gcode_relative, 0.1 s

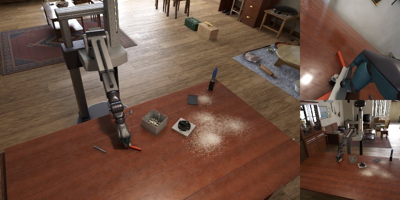R 751 -73 801, 9 -1 -100, 99 -7 9, 17, tips 15 19 122, 15 70 123, 7 33 70, -7 28 64, -17 31 57. Base. Camera 1565 -387 1919, -65 37 -66, 47 88 3

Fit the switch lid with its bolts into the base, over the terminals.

G91 G1 X0.0 Y0.0 Z2.0 A0.0 B0.0 C0.0 S2.5
